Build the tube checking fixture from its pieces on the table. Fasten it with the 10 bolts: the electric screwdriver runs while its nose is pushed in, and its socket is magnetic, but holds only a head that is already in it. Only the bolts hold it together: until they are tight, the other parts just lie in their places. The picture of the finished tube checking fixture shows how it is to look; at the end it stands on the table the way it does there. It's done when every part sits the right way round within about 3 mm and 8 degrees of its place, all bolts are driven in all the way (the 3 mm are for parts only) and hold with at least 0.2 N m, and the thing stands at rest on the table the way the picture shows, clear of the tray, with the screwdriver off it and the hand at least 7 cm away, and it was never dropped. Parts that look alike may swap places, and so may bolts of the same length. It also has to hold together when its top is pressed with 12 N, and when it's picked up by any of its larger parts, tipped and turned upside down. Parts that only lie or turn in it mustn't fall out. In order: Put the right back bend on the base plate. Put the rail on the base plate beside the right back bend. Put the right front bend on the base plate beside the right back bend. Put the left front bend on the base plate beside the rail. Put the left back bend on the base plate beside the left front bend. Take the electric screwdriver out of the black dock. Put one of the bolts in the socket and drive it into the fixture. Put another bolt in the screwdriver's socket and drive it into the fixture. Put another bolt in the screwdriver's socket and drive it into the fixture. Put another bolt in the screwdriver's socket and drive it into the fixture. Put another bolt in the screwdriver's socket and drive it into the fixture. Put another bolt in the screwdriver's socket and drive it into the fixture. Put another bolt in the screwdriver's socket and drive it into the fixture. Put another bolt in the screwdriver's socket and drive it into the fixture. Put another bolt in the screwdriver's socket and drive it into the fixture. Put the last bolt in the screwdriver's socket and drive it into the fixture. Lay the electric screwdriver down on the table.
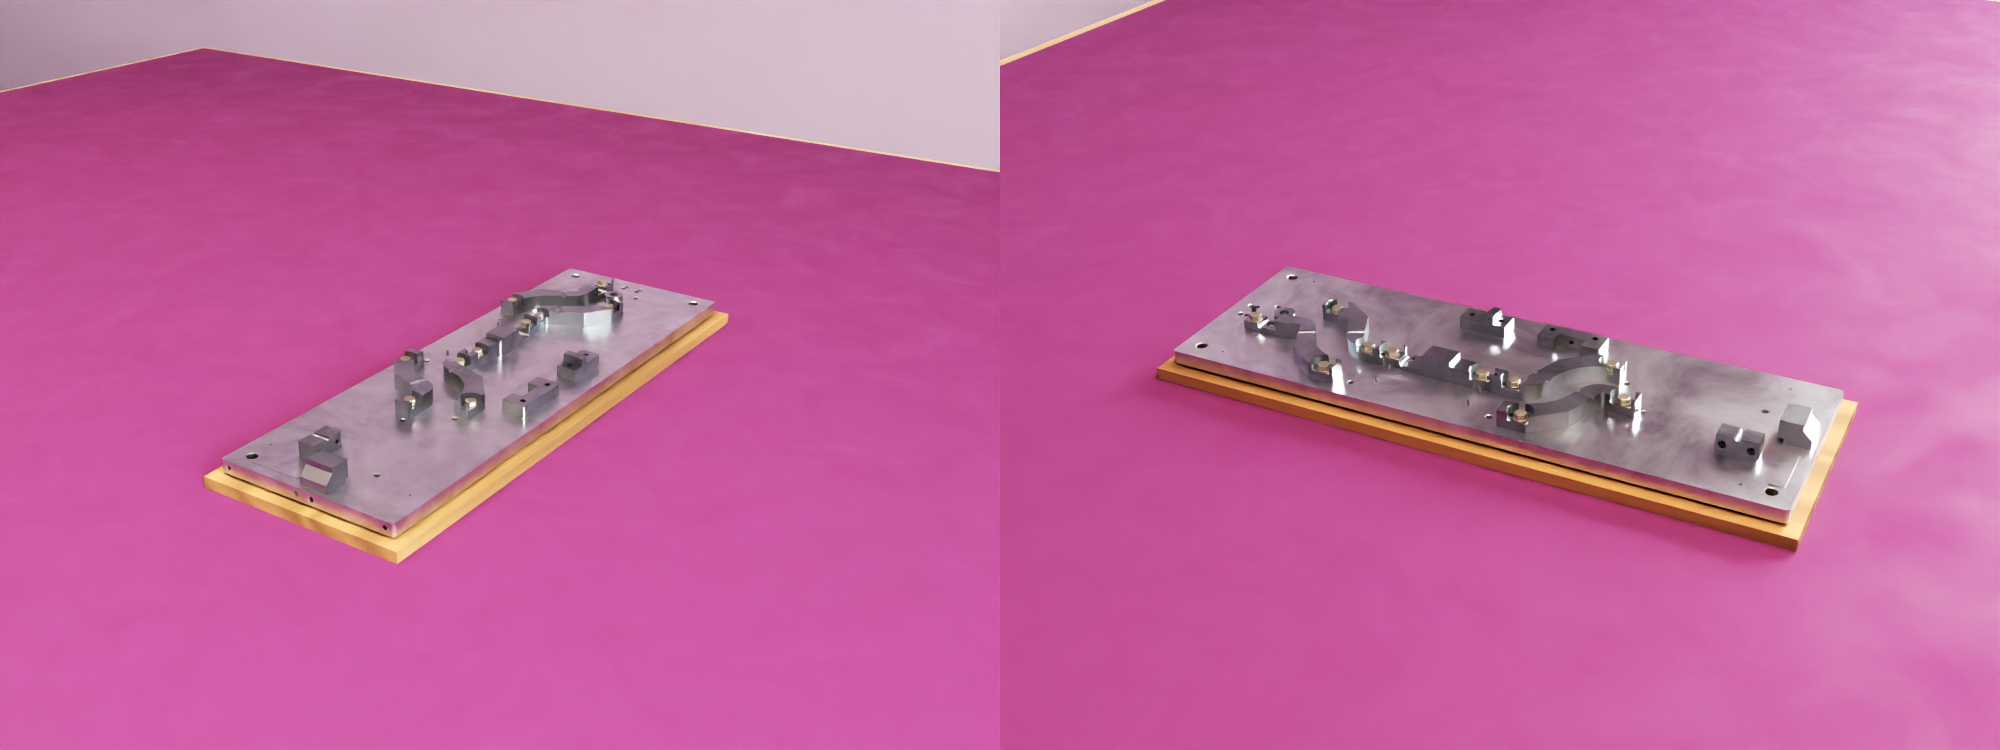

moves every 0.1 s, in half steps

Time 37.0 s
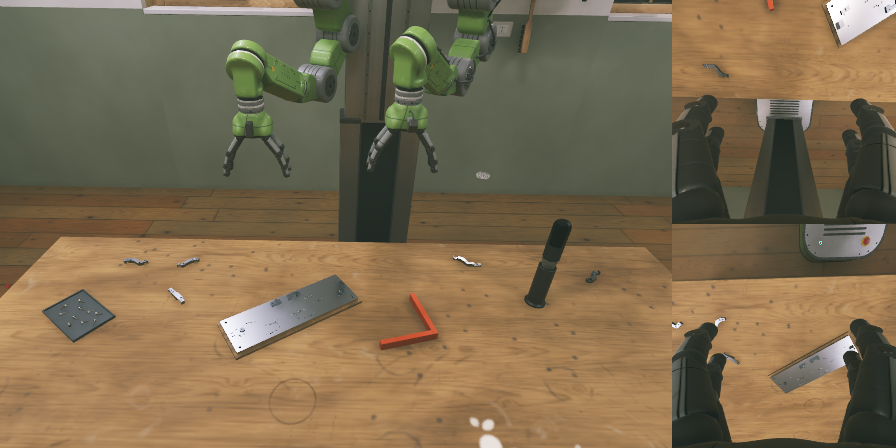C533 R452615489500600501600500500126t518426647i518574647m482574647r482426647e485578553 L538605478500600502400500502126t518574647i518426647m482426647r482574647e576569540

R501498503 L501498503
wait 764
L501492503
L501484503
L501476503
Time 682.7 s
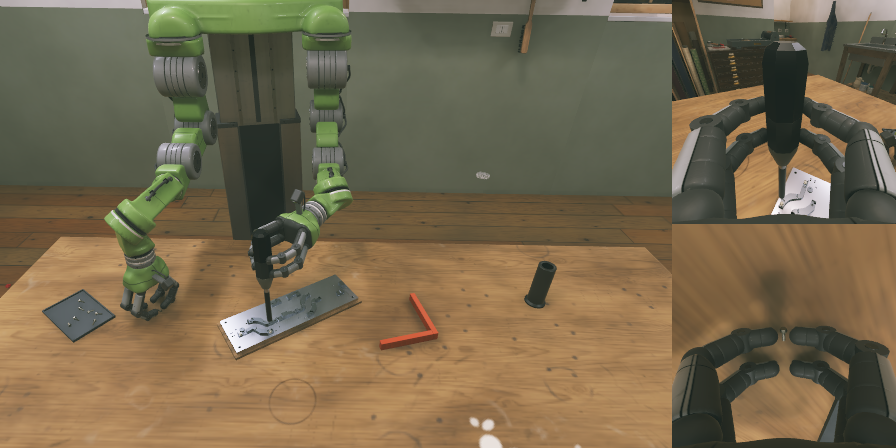C533 R391680430497600503449501414009t518487631i518513631m482513631r482487631e396618507 L465625410448514416415501553027t518521646i518478646m482478645r482521646e493634539

Li501543476m501541477r501457474
Rt500499501 Li501543476m501541477r501457474
Li501543476m501541477r501457474
Li501543476m501541477r501457474
Li501543476m501541477r501457474
Li501543476m501541477r501457474
Li501543476m501541477r501457474
Li501543476m501541477r501457474
Li501543476m501541477r501457474
Li501543476m501541477r501457474
Li501543476m501541477r501457474
Ri500500501 Li501543476m501541477r501457474
Li501543476m501541477r501457474
Li501543476m501541477r501457474
Li501543476m501541477r501457474
Li501543476m501541477r501457474
Li501543476m501541477r501457474
Li501543476m501541477r501457474
Rt500500501i500499501m500499500r500501500 Li501543476m501541477r501457474
Rt500505500i500495500m500495500r500505500 Li501543476m501541477r501457474
Li501543476m501541477r501457474
Rt500505500i500494500m500495500r500505500 Li501543476m501541477r501457474
Rt500504500i500495500m500495500r500505500 Li501543477m501541478r501457474
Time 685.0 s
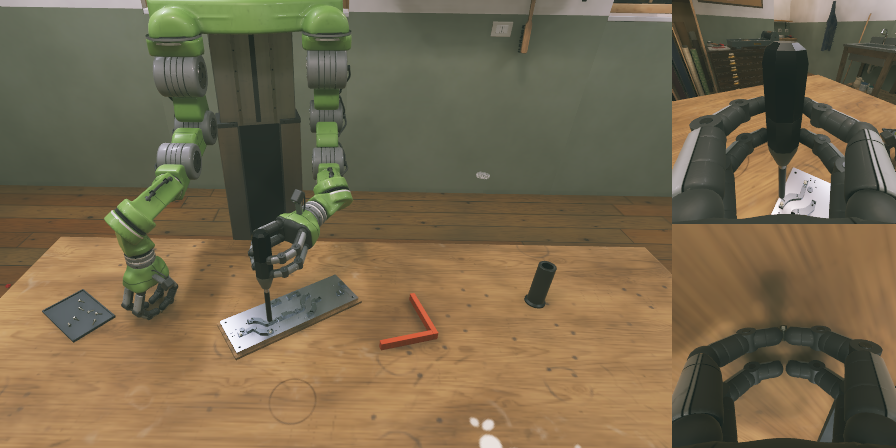C533 R391680430497600503449501414000t518492631i518508631m482508631r482492631e396618507 L465625410448514416415501553027t518521646i518478646m482478645r482521646e493634539

Rt500499500i500499500m500498500r500502500 Li501543477m501541478r501457474
Rt500501499i500497498m500497498r500503498 Li501543476m501541478r501457474
R501500503t500502497i500495496m500496496r500504496 Li501543476m501542477r501458475
R501496503t500504498i500494497m500495497r500505497 Li501544475m501542477r501458475
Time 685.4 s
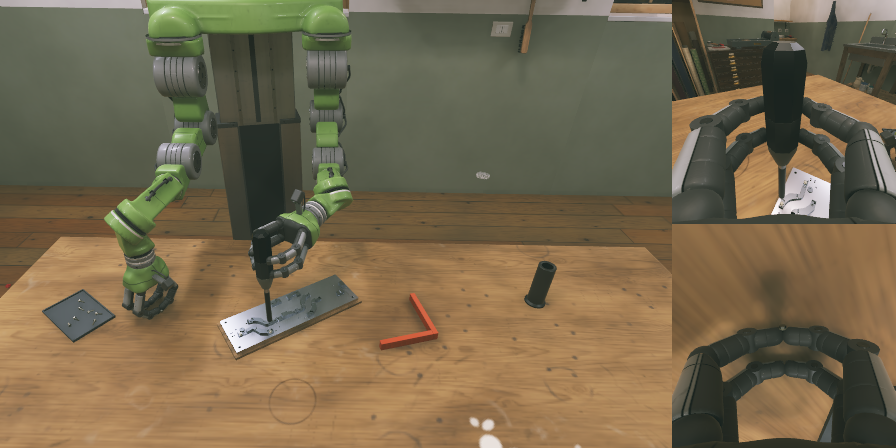C533 R391680430497600503449501414000t518492630i518506630m482506630r482494630e396618507 L465625410448514416415501553027t518520646i518478646m482478646r482521646e493634539

R500490504i500495498 Li501544475m501542477r501458475
R500486504m500495498r500505498 Li501544475m501542477r501458475
R499486502i500494497m500494497r500506497 Li501544475m501542477r501458475
R499490502t500505497i500493496m500493496r500507496 Li501544475m501542477r501458475
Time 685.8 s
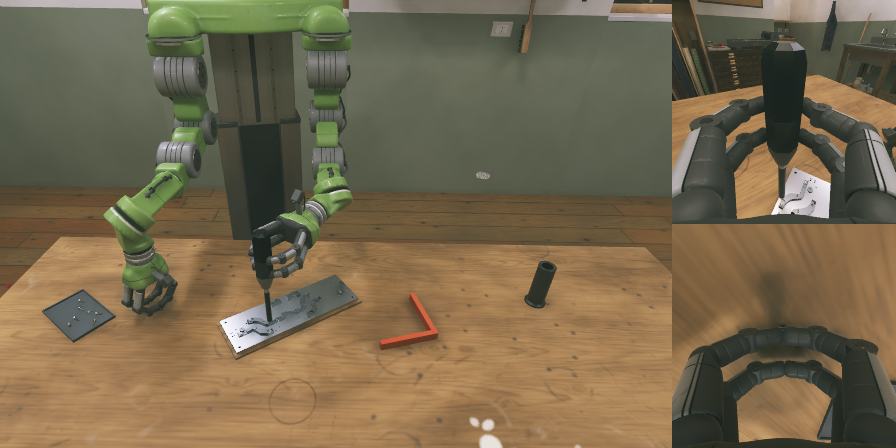C533 R391678430497600503449501414000t518493630i518506630m482506630r482494630e396617507 L465625410448514416415501553027t518520646i518478646m482478646r482521646e493634539

Ri500492496m500492496r500508496 Li501544475m501542477r501458475
R502496501t500506496i500491495m500491495r500509495 Li501544475m501542477r501458475
Li501544475m501542477r501458475
Li501544475m501542477r501458475
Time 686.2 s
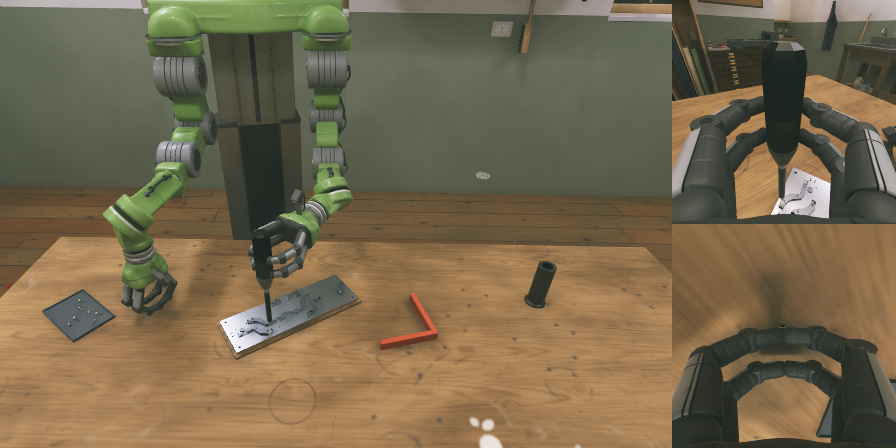C533 R391677430497600503449501414000t518493630i518506630m482506630r482494630e396617507 L465625410448514416415501553027t518520646i518478646m482478646r482521646e493634539

Li501544475m501542476r501458475
Li501544475m501542476r501458475
Rt500505497i500492495r500508495 Li501544475m501542476r501458475
Rt500503499i500496498m500495498r500505498 Li501544475m501542476r501458475
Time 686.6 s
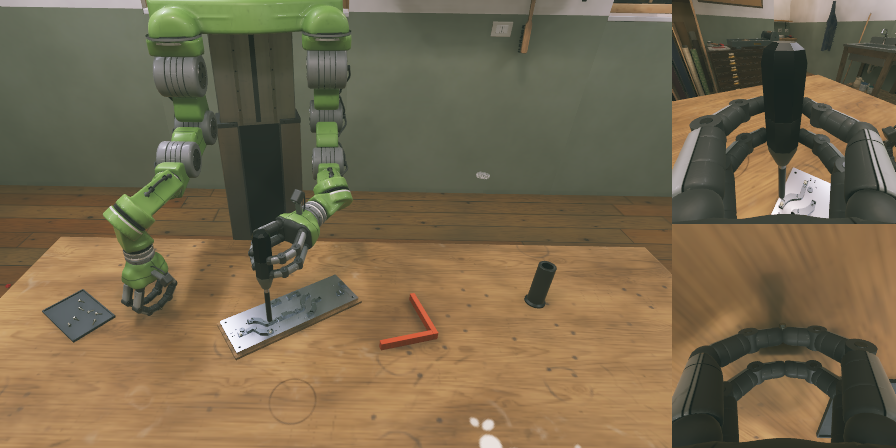C533 R391677430497600503449501414000t518493630i518506630m482506630r482494630e396617507 L465625410448514416415501553027t518520646i518478646m482478646r482521646e493634539

Li501544475m501542476r501458475
Rt500503498i500495497m500495497 Li501544475m501542476r501458475
Ri500494496m500494496r500506496 Li501544475m501542476r501458475
Rt500504497i500493496m500493496r500507496 Li501544475m501542476r501458475
Ri500493496m500492496 Li501544475m501542476r501458475
Rt500505496i500492494m500492495r500508495 Li501544475m501542476r501458475
Ri500491494m500491495r500509495 Li501544475m501542476r501458475
Li501544475m501542476r501458475
Li501544475m501542476r501458475
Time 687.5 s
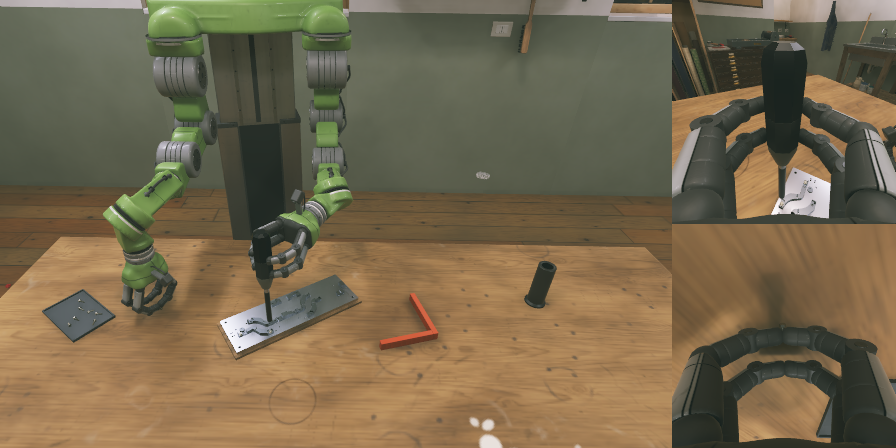C533 R391677430497600503449501414000t518493630i518506630m482506630r482494630e396617507 L465625410448514416415501553027t518520646i518478646m482478646r482521646e493634539

Li501544475m501542476r501458475
Li501544475m501542476r501458475
Li501544475m501542476r501458475
Li501544475m501542476r501458475
Li501544475m501542476r501458475
Li501544475m501542476r501458475
Li501544475m501542476r501458475
Li501544475m501542476r501458475
Li501544475m501542476r501458475
Li501544474m501542476r501458475
R499498502498500499500 L496496505i501544474m501542476r501458475
R501498503497500497500 L487494505502502501500i501544474m501542476r501458475
R501496503494500493500 L476492509501504503500i501544474m501542476r501458475
R498494504492500490500 L464490512502504505500i501544474m501542476r501458475
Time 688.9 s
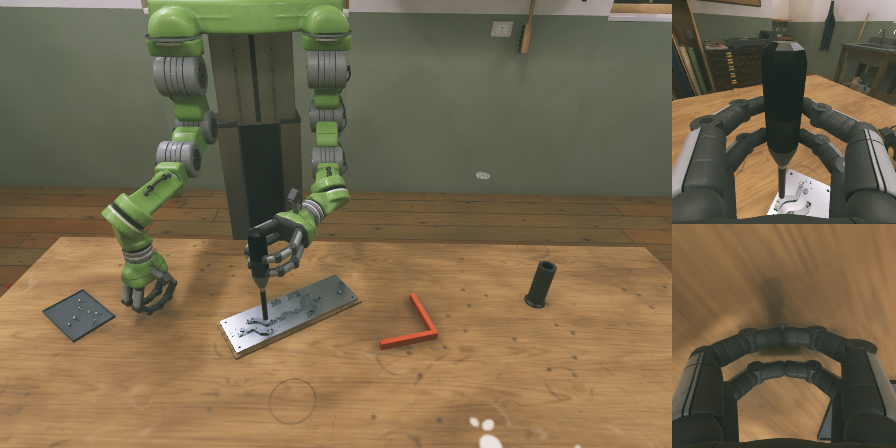C533 R391677430499600501449501414000t518493630i518506630m482506630r482494630e395617508 L462624411446514417416500554027t518520646i518478646m482478646r482521646e493633539

R499494502490500484500e492518518 L449486516504506506500i501544474m501542476r501458475
R501494503488500479500 L434482518504510506500i501544474m501542476r501458475
R501492503485500475500 L422482522503510508500i501544474m501542476r501458475
R499490502482500472500 L411478526504512511500i501544474m501542476r501458475
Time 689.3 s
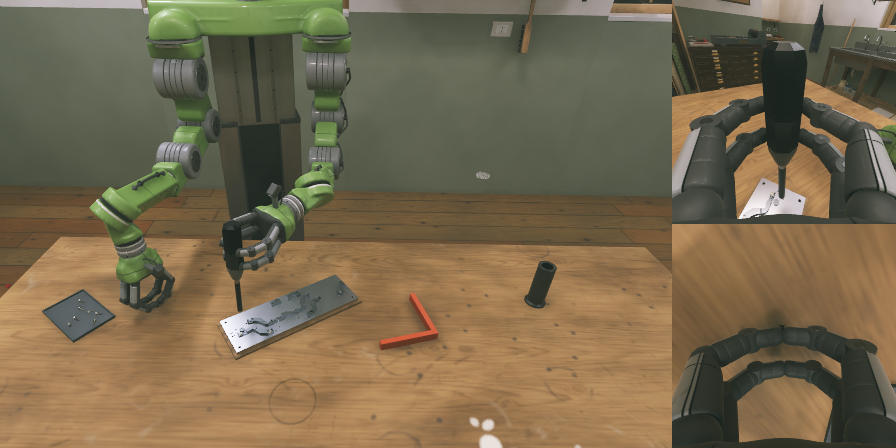C533 R392676429514599492449500414000t518493630i518506630m482506630r482494630e393620513 L448621414441513420419494559027t518520646i518478646m482478646r482521646e490633539

R499492502481500469500t500505497 L403480529506514511500i501544474m501542476r501458475
R499492502481500469500 L401478529505514513500i501544474m501542476r501458475
R499492502481500469500 L402478528503512512500i501544474m501542476r501458475
R501494503479500469500 L405480525504512511500i501544474m501542476r501458475
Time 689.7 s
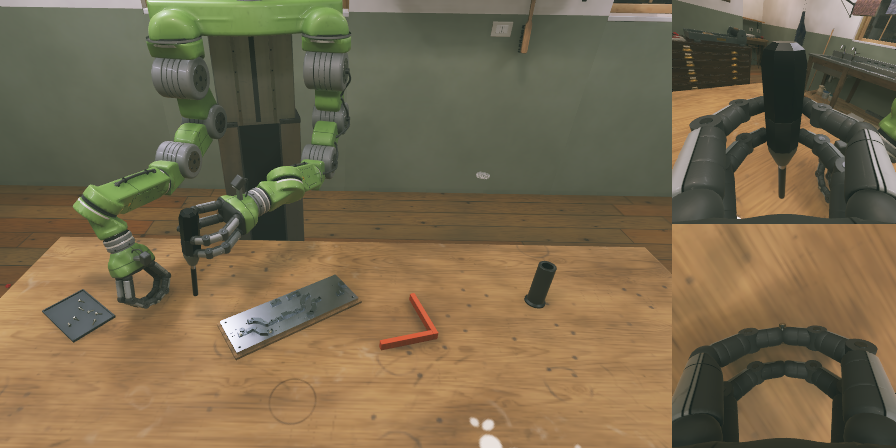C533 R392674429536591479449500414000t518493630i518506630m482506630r482494630e391622519 L426617419433510427426485566027t518520646i518478646m482478646r482521646e486632539

R503494503479500469500 L416486521505512509500i501544474m501542476r501458475
R503492503481500469500 L430490519503510508500i501544474m501542476r501458475e483488490
R503492503480500471500e495520515 L446498517503508508500i501544474m501542476r501458475
R502492501480500471500 L460502515501506507500i501544474m501542476r501458475e489498495
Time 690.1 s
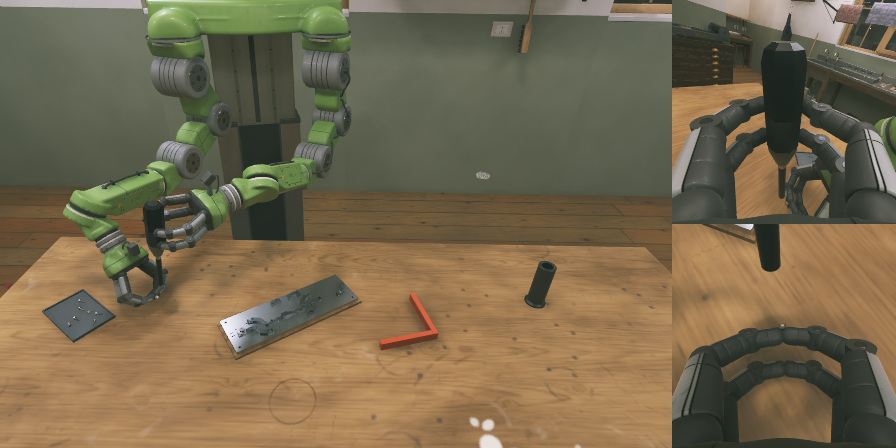C533 R393672429555576466449499414000t518493630i518506630m482506630r482494630e390625523 L410616422427508432432479570027t518520646i518478646m482478646r482521646e482630536

R502494501481500469500 L474506510i501544474m501542476r501458475
R502492501479500469500 L488506508499502502500i501544474m501542476r501458475
R503498503481500469500 L497512507i501544474m501542476r501458475
R502494501481500469500 L500506504i501544474m501542476r501458475
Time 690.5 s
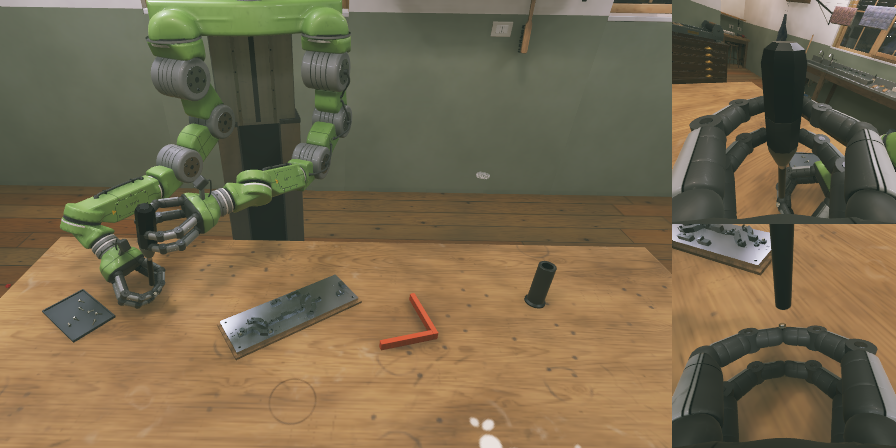C533 R394671428571556457449499414000t518493630i518506630m482506630r482494630e388628525 L406618424426507433434477572027t518520646i518478646m482478646r482521646e482631536

R503492499481502469500 L501502503i501544474m501542476r501458475
R504494502482502472500 Li501544474m501542476r501458475
R504496502484500477500 Li501544474m501542476r501458475
R504496502487500481500 Li501544474m501542476r501458475
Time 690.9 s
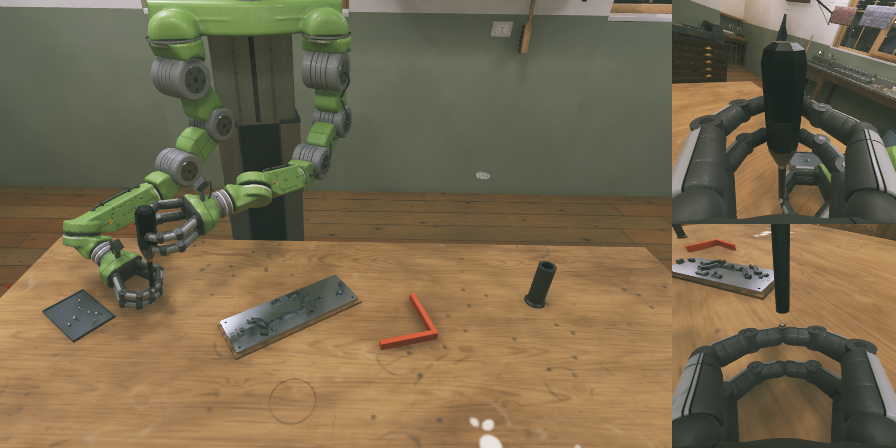C533 R395669427580535451448499415000t518493630i518505630m482506630r482494630e387631524 L405619424426507433434477572027t518520646i518478646m482478646r482521646e481631536

R502496501491500487500 Li501544474m501542476r501458475
R501498503493500490500 Li501544474m501542476r501458475
R501496503496500494500 Li501544474m501542476r501458475
Li501544474m501542476r501458475
